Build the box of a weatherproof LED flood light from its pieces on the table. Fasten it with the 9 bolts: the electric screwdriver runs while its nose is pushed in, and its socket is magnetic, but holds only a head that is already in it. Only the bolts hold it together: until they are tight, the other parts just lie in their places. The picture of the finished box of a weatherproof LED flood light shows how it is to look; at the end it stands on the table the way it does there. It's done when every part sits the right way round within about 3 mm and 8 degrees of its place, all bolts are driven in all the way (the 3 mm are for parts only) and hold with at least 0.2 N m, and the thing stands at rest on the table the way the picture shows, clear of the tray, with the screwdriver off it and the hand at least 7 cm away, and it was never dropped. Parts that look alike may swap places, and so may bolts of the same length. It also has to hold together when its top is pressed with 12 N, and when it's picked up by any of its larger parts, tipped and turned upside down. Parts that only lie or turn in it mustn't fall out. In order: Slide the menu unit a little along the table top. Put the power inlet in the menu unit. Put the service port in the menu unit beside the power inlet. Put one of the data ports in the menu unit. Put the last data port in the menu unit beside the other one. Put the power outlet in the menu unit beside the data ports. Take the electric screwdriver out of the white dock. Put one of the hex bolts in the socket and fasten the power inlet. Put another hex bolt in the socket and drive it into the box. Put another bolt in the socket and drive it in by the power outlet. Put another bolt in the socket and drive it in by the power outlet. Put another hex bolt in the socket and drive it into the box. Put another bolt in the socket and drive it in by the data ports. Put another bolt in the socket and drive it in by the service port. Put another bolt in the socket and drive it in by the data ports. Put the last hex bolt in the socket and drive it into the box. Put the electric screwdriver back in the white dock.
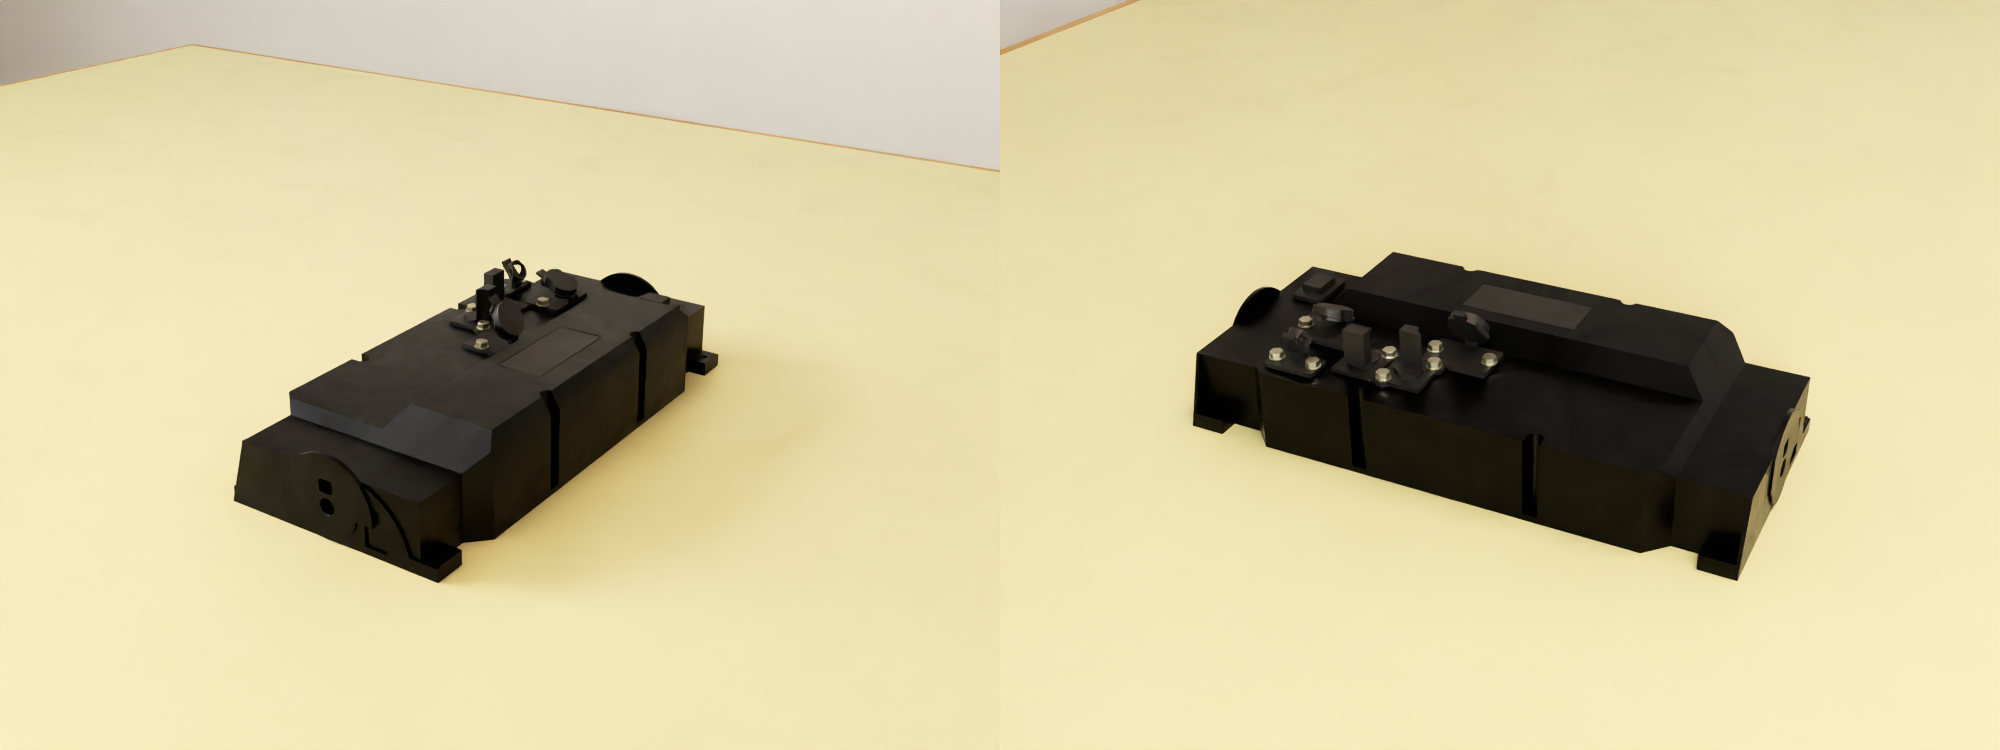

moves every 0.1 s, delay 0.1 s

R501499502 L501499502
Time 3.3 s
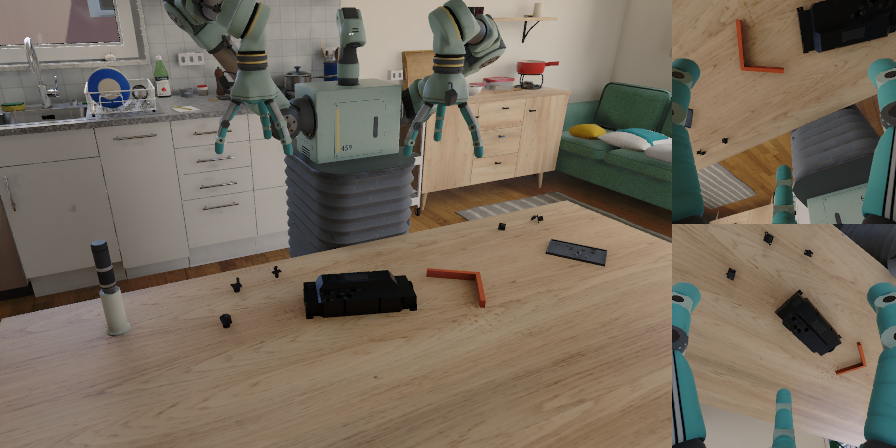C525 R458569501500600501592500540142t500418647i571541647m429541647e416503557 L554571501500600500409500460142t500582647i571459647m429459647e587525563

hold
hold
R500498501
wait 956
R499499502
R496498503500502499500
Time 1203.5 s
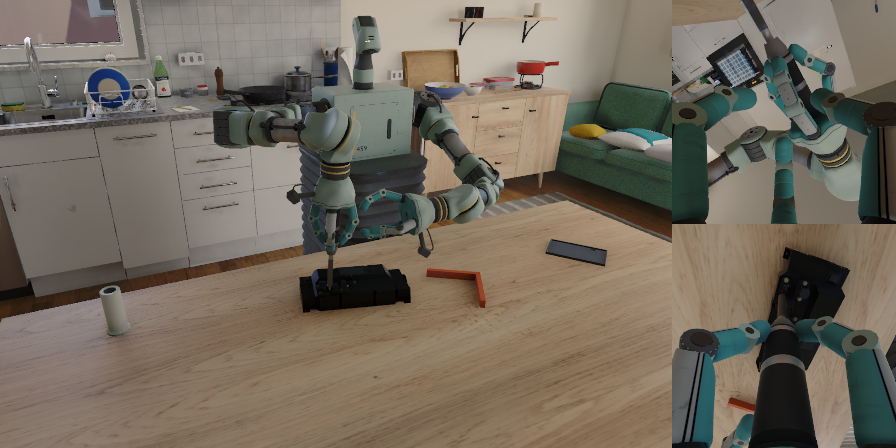C525 R496619485495600503509497600023t500479645i517509645m483508645e442565524 L517612494405505468532503405054t500535647i530482647m470482646e603619576

R499502502t502523488
R498501502t502523488
Rt502523488
Rt502523488
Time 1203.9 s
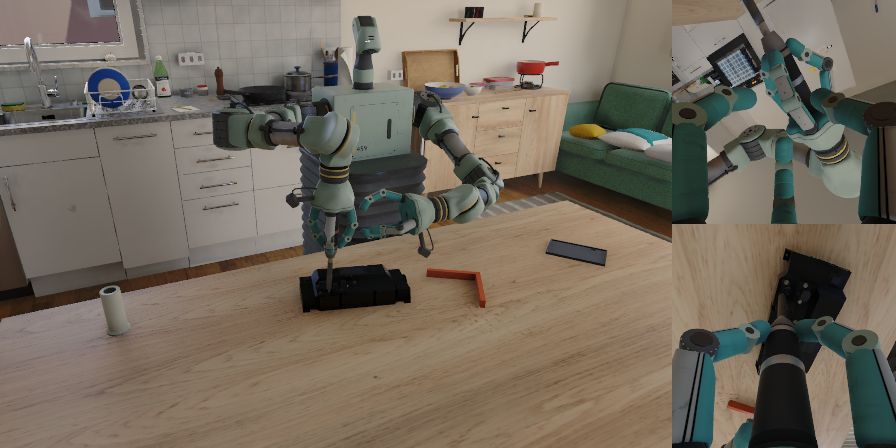C525 R496620485495600503509497600023t500479645i517509645m483508645e441566524 L517612494405505468532503405054t500535647i530482647m470482646e603619576

Rt502523488
Rt502523488
Rt502523488
Rt502523488
Rt502523488
R501498502t502523488
R501500503t502523488
R501502504t502523488
R500502503t502523488
R500501501t502522488i475482482
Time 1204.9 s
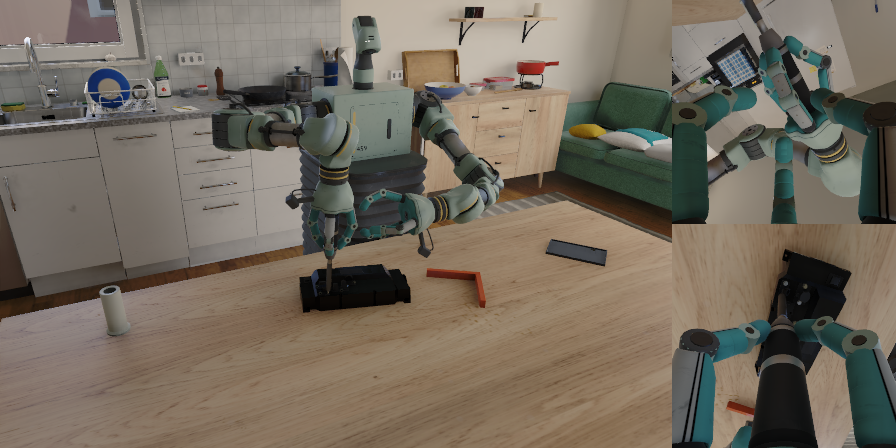C525 R495621485495600503509497600023t500479645i517508645m483508645e441566524 L517612494405505468532503405054t500535647i530482647m470482646e603619576

Rt502522488
R501499501t502523487
Rt502524487
R501500502t502524487
R500500501t502523488
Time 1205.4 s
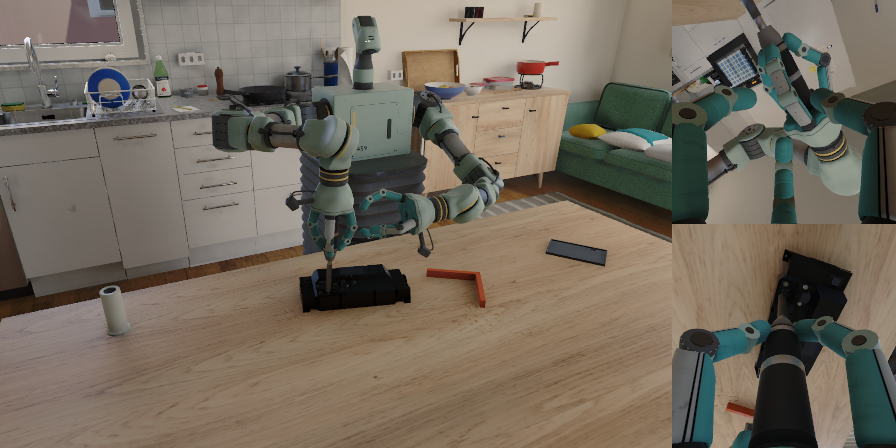C525 R495622485495600503509497600023t500479645i517509645m483508645e441567524 L517612494405505468532503405054t500535647i530482647m470482646e603619576

R500498501t502522488
Rt502523488
Rt502523487
Rt502524487
Rt502523487
Rt502523487
R501498502t502523487
Rt502523487
Rt502523488
Rt502523488
Rt502523488
Rt502523488
Rt502523488
Rt502523488
Rt502523488
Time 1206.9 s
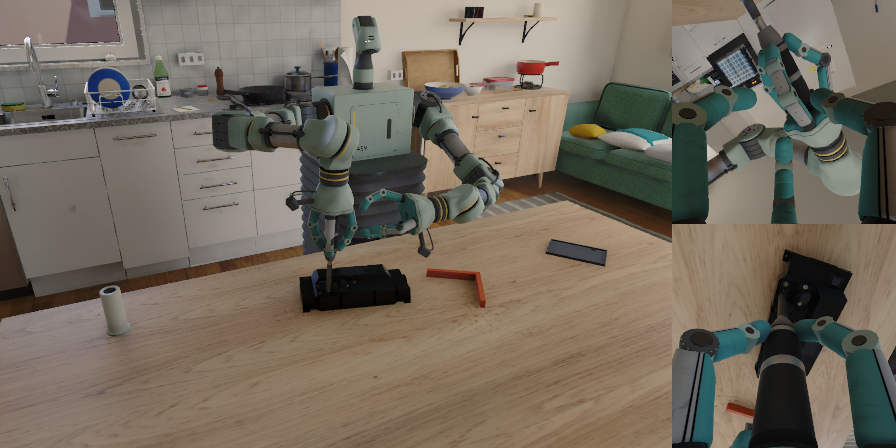C525 R495622485495600503509497600023t500479645i517509645m483508645e441566524 L517612494405505468532503405054t500535647i530482647m470482646e603619576

Rt502523488
Rt502523488
R500498502t502523487 L497499501
Rt502523487 L492500499
Rt502523488 L484500496
Rt502522488 L478501493
Rt502523488 L473500491
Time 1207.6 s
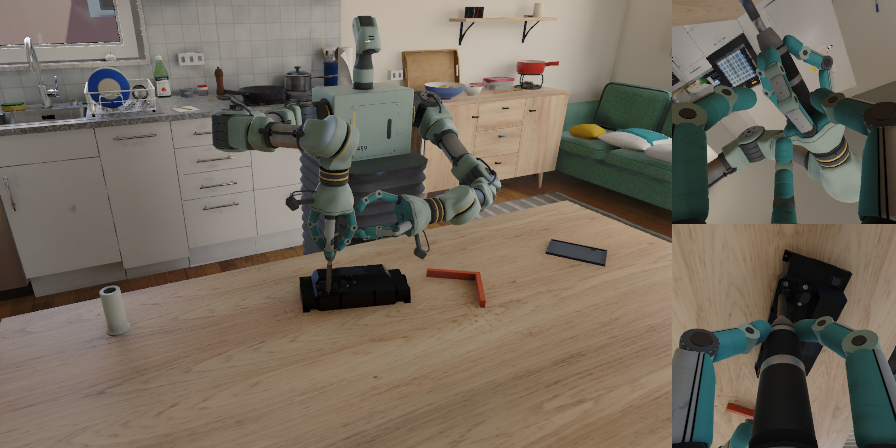C525 R495622485495600503509497600023t500479645i517509645m483508645e441566524 L514613493405505468532503405054t500535647i530482647m470482646e601619575

Rt502523487 L471499490
Rt502523487 L470499491
Rt502523488 L472499492
Rt502523488 L477499494
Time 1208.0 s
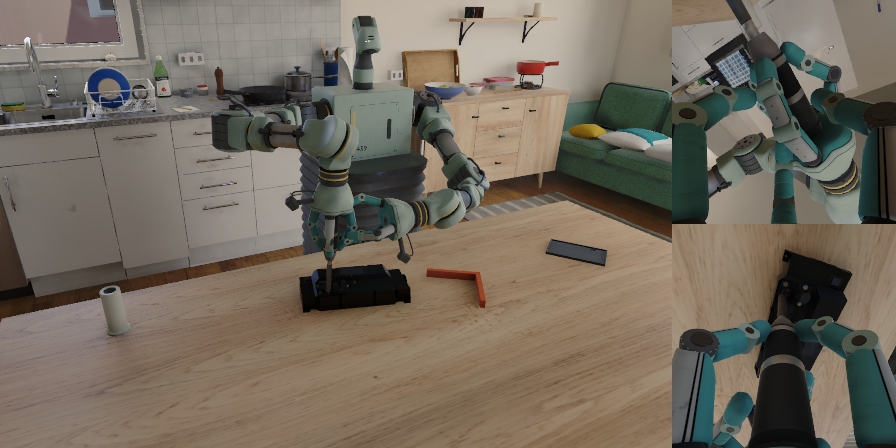C525 R495622485495600503509497600023t500479645i517509645m483508645e441566524 L503613489405505468532503405054t500535647i530482647m470482646e591617571

Rt502523488 L483499496
Rt502523488 L489499499
Rt502523487m520486486 L493499500
Rt502523488 L496498502
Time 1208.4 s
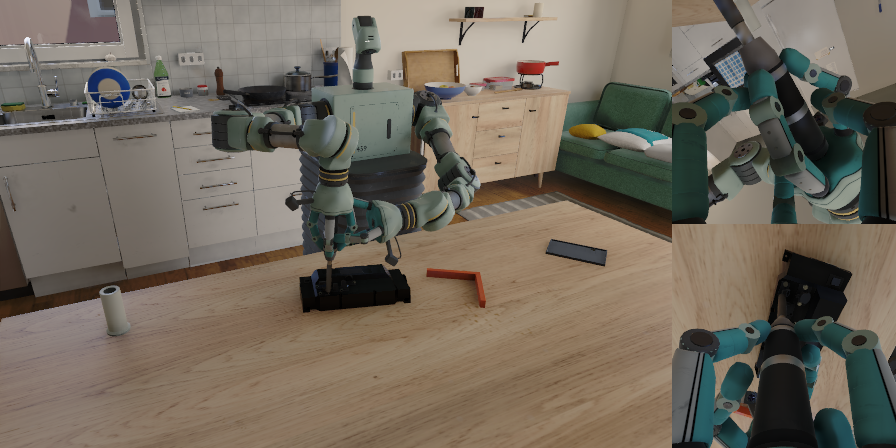C525 R495622485495600503509497600023t500479645i517509645m483508645e441566524 L497613487405505468532503405054t500535647i530482647m470482646e584616570

Rt502523488 L498498502
Rt502522488
Rt502522488 Lt500497500i497502500m503502500
Rt502523488 Lt500493498i492505498m508505498
Rt502523487 Lt500484495i481511493m519511493
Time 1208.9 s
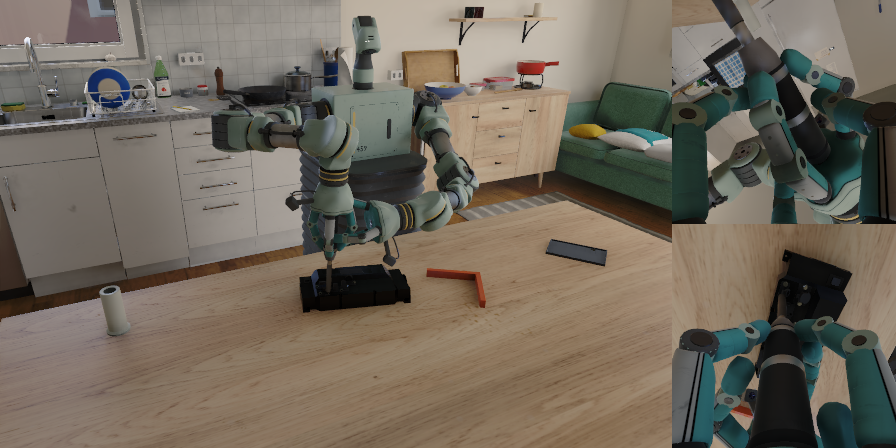C525 R495622485495600503509497600023t500479645i517509645m483508645e441566524 L497614487405505468532503405053t500534647i530483647m470483646e583616569

Rt502523488 Lt500476490i471516485m528516486
Rt502522488 Lt500476490i474515486m526515486
Rt502523488 Lt500477490i484513491m517514490
Rt502523487 L500498502t500473488i490515494m510515494
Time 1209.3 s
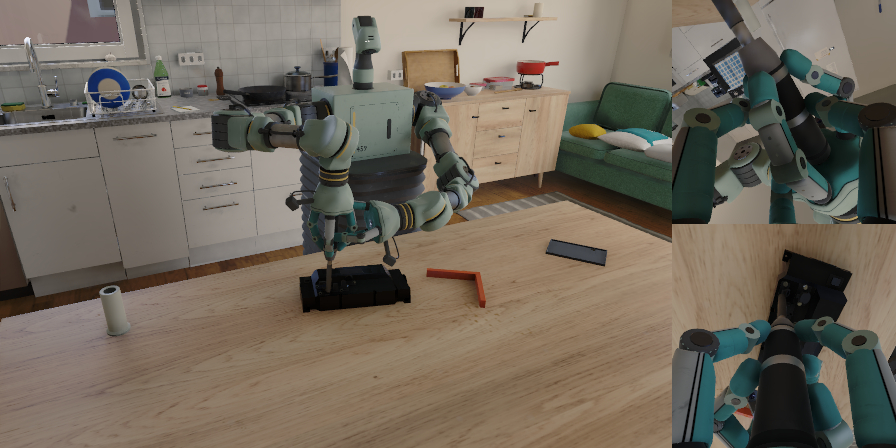C525 R495622485495600503509497600023t500479645i517509645m483508645e441566524 L496614487405505468532503405025t500528645i511488641m488488641e583615569

Rt502523488m520487487 Li494516494m506516494
Rt502522488 L499498502i494517494m506517494
Rt502523488 L498498502t500475489i495518493
Rt502523488 Lm505518493
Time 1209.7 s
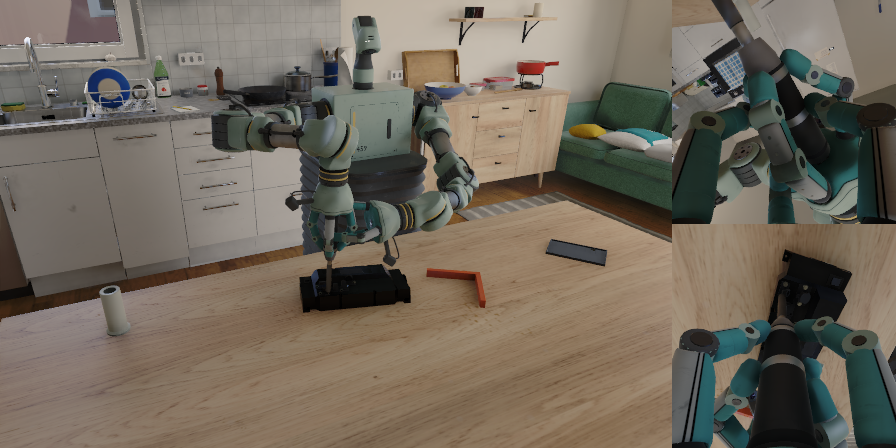C525 R495622485495600503509497600023t500479645i517509645m483508645e441567524 L497613487405505468532503405022t500527646i509488641m490488641e583615569

Rt502523488 Lt500475488i496518493m504518493
Rt502523488 Lt500474488i497519494m503518494
Rt502523488 Li498519494
Rt502523488 Li499519494m502518494
Rt502523488
Rt502523488 Lt500473487i500520495m500519495
Rt502523488 Li501520495
Rt502523488 Li502520495m499519495
R501500502t502523488 L500500502
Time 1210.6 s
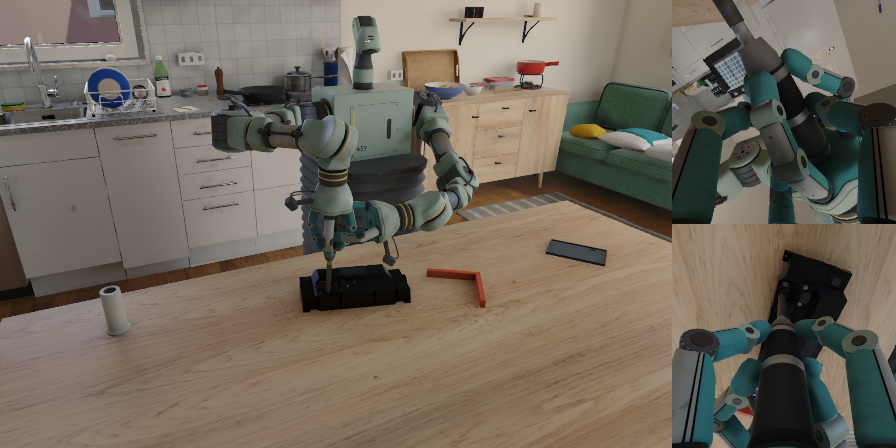C525 R495622485496600504509497600023t500479645i517509645m483508645e441567524 L496613487405505468532503405022t500528646i509489641m490489641e583615569

R501501502t502523488 Li503520496m498520496
R501502502t502523488 L500502502
R501502502t502523488
R501502502t502522488 L499502501
R501502502t502522488 L499502501t500472486
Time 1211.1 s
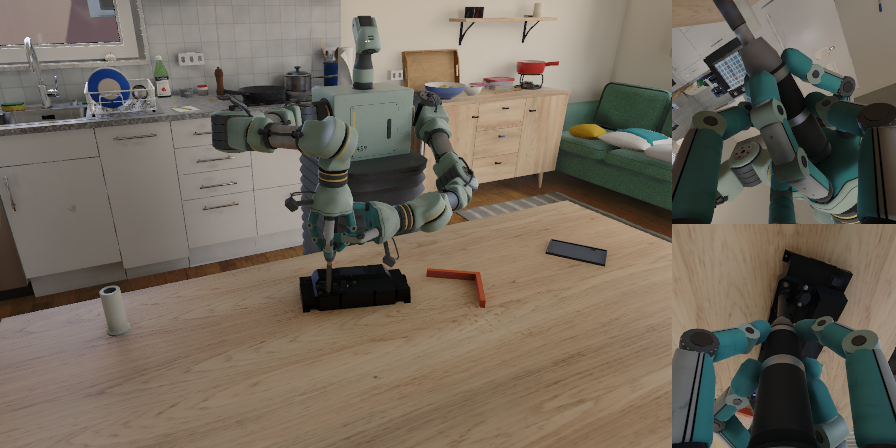C525 R495622485495600503509497600023t500479645i517509645m483508645e441567524 L496614487405505468532503405022t500528646i509489642m490489642e583616569

R501502502t502523488
R502502501t502523488m520487487
Rt502522488
Rt502523488 Li504520496
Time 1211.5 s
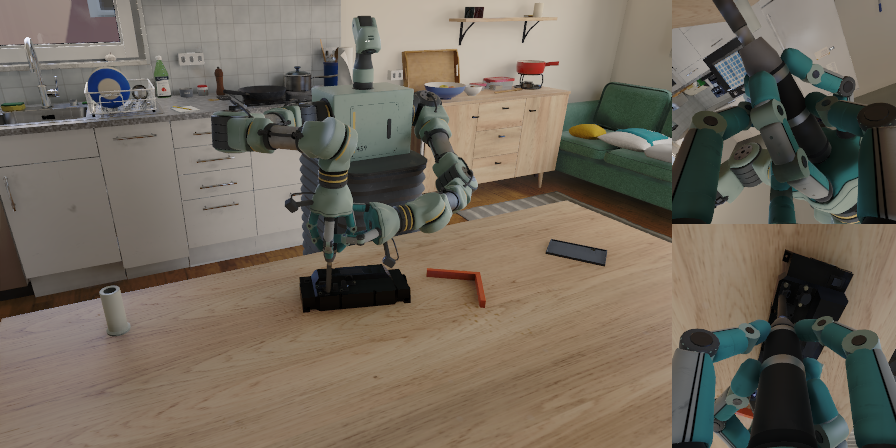C525 R495623485496600503509497600023t500479645i517508645m483508645e441567524 L496614487405505468532503405022t500528646i509489642m489489642e582616569

Rt502524487i476482483
Rt502524487
Rt502523488
Rt502523487i475482482
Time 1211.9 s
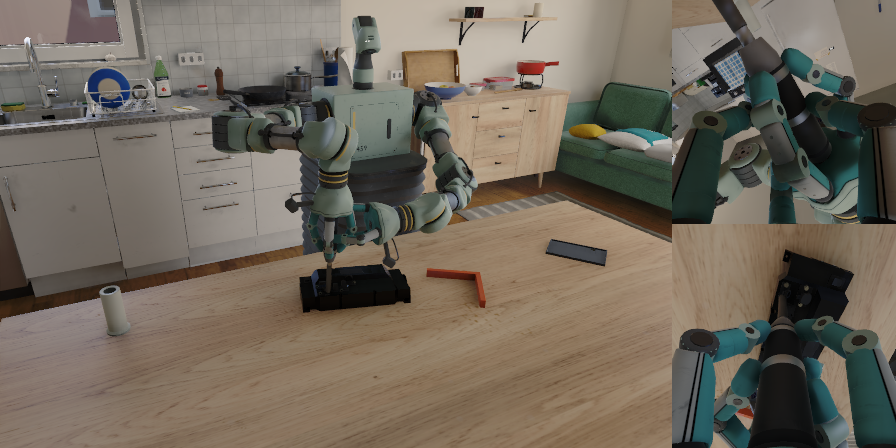C525 R495623485495600504509497600023t500479645i517509645m483508645e441567524 L496614487405505468532503405022t500528646i509489642m489489642e582616569

R502502502t502523487
Rt502523487
Rt502523488i476482483
Rt502523488 L499500502
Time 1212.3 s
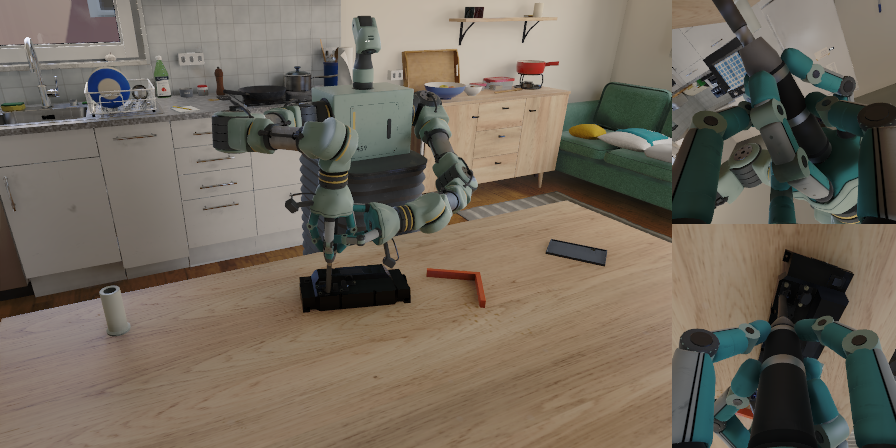C525 R495623485495600504509497600023t500479645i517509645m483508645e441567524 L496615487405505468532503405022t500528646i509489642m489489642e582616569

R501501502t502523488 Lt500471485i505520496
Rt502523488
Rt502522488
Rt502522488i475482482
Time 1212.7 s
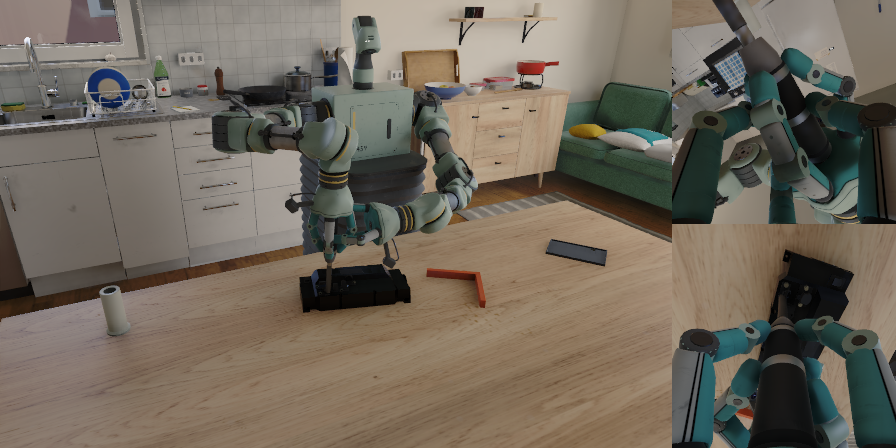C525 R495623485495600503509497600023t500479645i517508645m483508645e441567524 L496615487405505468532503405022t500528646i509489642m489489642e583616569

Rt502523487
Rt502523488 L500501502
R501502502t502523488
Rt502523488
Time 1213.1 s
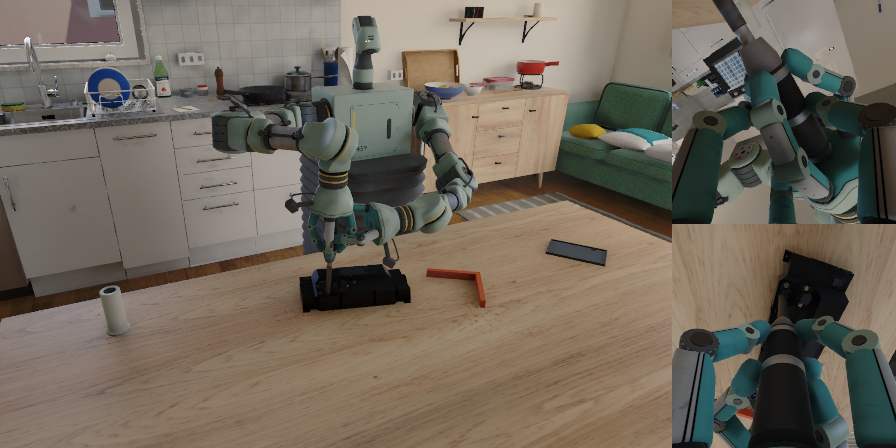C525 R495623485495600503509497600023t500479645i517509645m483508645e441567524 L496615487405505468532503405022t500528646i509489642m489489642e583616570

Rt502522488i476483483
Rt502522488 L500500501
Rt502523488i475482482
R501501502t502523488
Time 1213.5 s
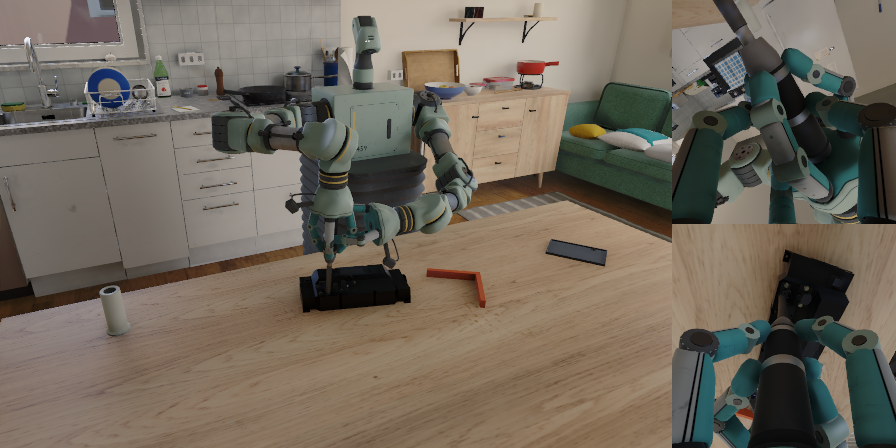C525 R495623485495600503509497600023t500479645i517509645m483508645e441567524 L496615487405505468532503405022t500528646i509489642m489489642e582616570

Rt502523488 L499500501
Rt502522488
Rt502522488
Rt502522488 L499500502
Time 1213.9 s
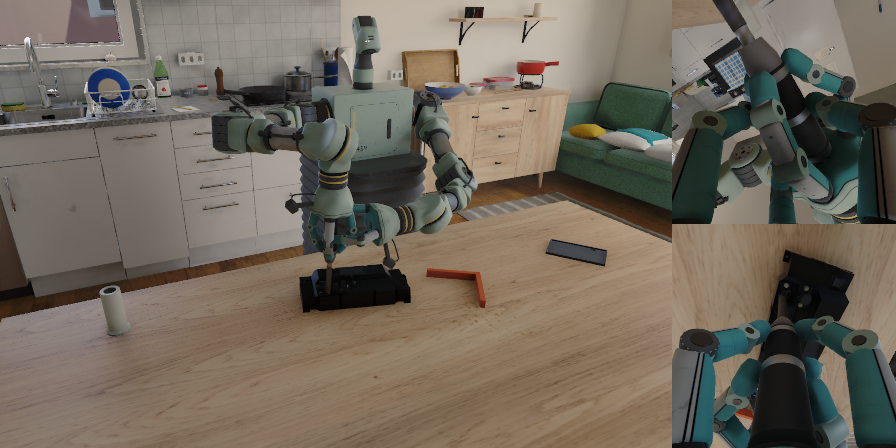C525 R495623485495600503509497600023t500479645i517508645m483508645e441567524 L496615487405505468532503405022t500528646i509489642m489489642e582616569

R501501502t502523488
Rt502522488i475483483 Lm499519495
Rt502523488 Li504520495
Rt502523487i474486483m518484486 Lt500476490i486514487m515514487
